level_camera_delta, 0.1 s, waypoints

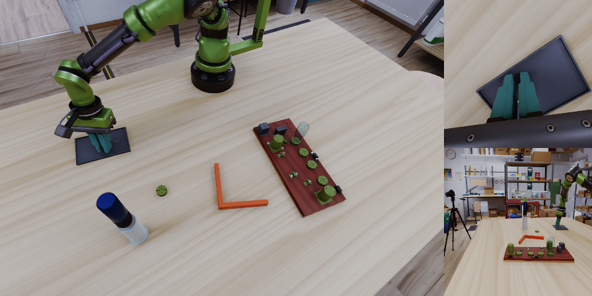R -302 561 372, 0 99 -17, -100 0 3, 10. Camera 588, 6 83 56, 100 -7 0

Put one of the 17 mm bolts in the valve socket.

R498503499500499500501
